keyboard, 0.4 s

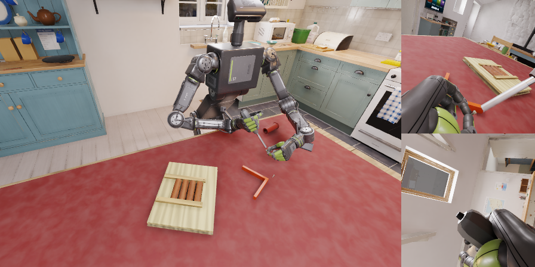R 280 408 736, 74 -65 -16, -31 -13 -94, 1, tips 15 39 122, 17 68 124, 6 43 77, -10 38 74, -22 36 71. L 340 605 692, -84 50 19, 29 14 95, 0, tips 18 -41 106, 19 -53 107, 7 -45 63, -10 -43 56, -22 -42 51. Base. Camera 681, 2 58 81, 100 -3 0

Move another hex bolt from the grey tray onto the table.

R> x1 L> r9 w3 thumb 2 -8 -5 index 1 5 -5
